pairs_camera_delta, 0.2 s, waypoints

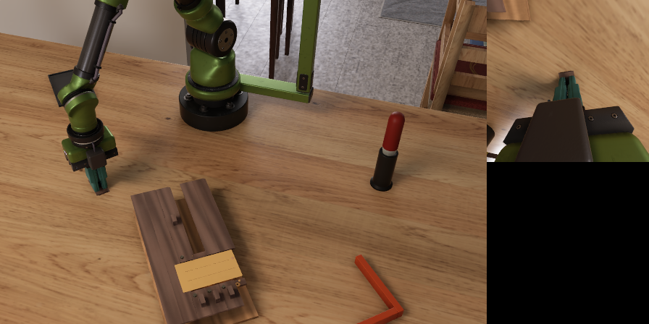R -308 43 1191, 0 74 68, -85 36 -39, 7. Camera 856, 1 -74 -68

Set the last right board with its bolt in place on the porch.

position x=-1 y=-3 z=-2 rotation rx=+0.0 ry=-0.1 rz=+0.0 grip=-7
